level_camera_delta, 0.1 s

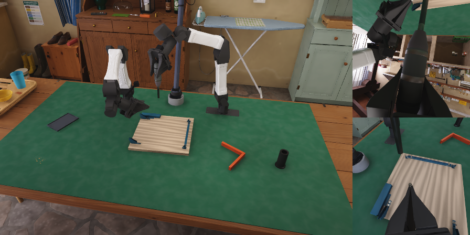R -151 765 1176, 82 56 12, 25 -16 -95, 1. L -104 589 1188, -50 50 -71, 82 0 -57, 35. Camera 916, 0 58 82, 100 0 0

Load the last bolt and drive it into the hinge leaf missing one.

R530495519515501494499 L500500500500500500490
